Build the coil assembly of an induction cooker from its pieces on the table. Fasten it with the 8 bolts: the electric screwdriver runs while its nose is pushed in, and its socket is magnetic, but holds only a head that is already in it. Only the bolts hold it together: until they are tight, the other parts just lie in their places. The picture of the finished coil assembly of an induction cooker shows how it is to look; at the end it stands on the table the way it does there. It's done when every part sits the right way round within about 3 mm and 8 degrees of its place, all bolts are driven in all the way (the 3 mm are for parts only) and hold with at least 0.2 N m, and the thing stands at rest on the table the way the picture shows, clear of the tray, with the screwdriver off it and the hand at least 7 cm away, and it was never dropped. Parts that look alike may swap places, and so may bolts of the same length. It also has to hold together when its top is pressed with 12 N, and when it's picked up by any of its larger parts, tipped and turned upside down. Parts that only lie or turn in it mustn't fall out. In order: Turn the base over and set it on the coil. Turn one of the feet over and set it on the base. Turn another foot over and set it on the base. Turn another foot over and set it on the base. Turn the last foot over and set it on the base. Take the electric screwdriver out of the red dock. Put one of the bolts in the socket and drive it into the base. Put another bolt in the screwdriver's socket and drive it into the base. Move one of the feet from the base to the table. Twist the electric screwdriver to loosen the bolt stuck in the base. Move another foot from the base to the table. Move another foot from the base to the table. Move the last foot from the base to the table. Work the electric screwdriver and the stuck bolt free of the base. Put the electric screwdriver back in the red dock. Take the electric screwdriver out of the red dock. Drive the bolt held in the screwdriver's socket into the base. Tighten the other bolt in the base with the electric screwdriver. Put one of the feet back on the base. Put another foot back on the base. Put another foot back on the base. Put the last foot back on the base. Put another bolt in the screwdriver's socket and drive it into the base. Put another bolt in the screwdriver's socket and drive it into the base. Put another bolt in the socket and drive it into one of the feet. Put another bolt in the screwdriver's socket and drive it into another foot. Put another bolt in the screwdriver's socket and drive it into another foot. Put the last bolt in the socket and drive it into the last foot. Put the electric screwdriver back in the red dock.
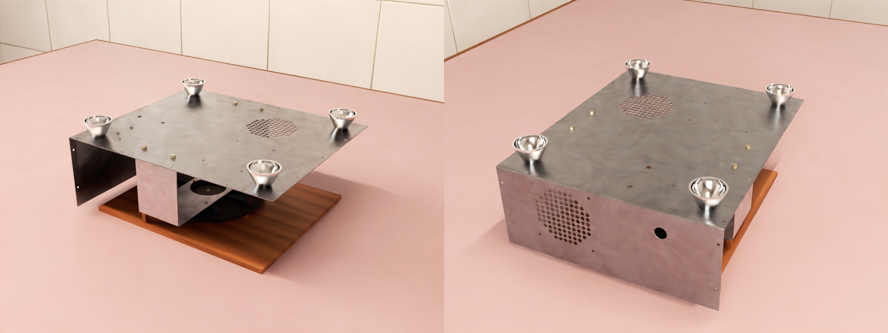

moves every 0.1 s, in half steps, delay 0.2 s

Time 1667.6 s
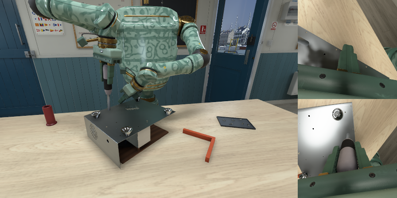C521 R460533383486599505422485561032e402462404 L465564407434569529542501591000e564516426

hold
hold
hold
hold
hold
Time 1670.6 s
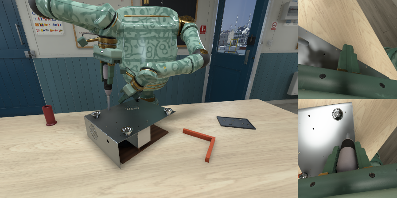C521 R460533383486599505422485561032e402462404 L465564407434569529541501591000e564516426

hold
hold
hold
hold
hold
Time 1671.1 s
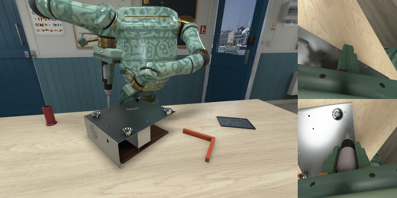C521 R460533384486599505422486561032e402462404 L465564407434569529541501591000e564516426

hold
hold
hold
hold
hold
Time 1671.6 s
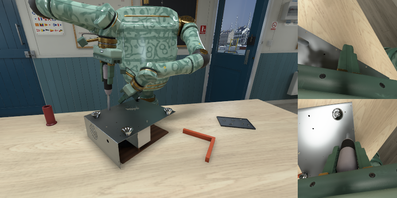C521 R460533383486599505422486561032e402462404 L465564407434570529541501591000e564516426

hold
hold
hold
hold
hold
